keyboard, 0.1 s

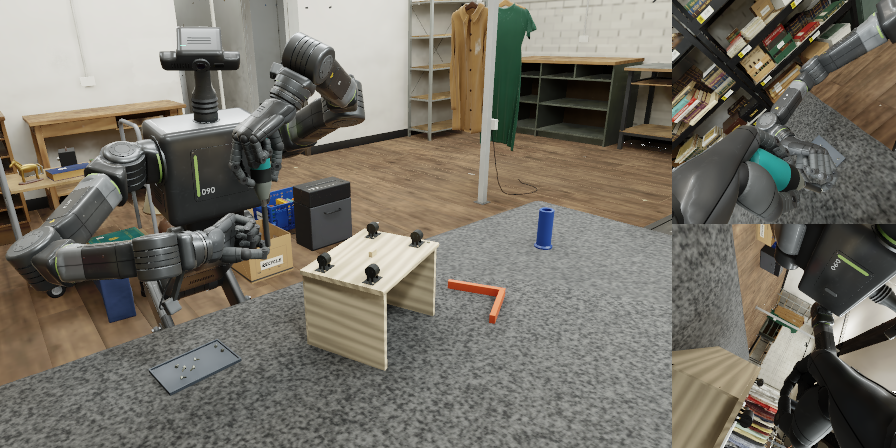R -138 385 900, 96 22 19, -19 -2 98, 0, tips 17 40 106, 19 52 108, 6 45 63, -10 43 56, -22 41 51. L -148 243 895, 0 100 2, 88 -1 48, 29, tips 14 -21 124, 24 -64 125, 7 -65 125, -10 -43 56, -22 -42 51. Base. Camera 600, -2 35 94, 100 4 0

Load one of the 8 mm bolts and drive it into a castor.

L> r4 x15
